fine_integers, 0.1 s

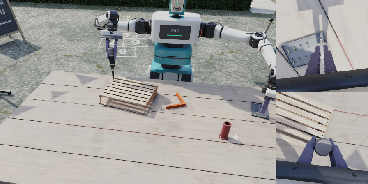R 344 -393 247, 35 1 -94, 1 -100 -1, 36. L 495 554 43, 0 0 -100, 93 -36 0, 10. Base. Camera 1634 -20 875, -82 -13 -56, -15 99 0
34395,-39287,24691,-30849,-109,-5576,3583,49480,55390,4265,25906,17762,-95,1002,0,0,0

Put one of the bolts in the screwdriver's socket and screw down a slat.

34381,-39190,24292,-30844,-118,-5557,2030,49458,55419,4263,25904,17761,-94,1002,-13,0,1
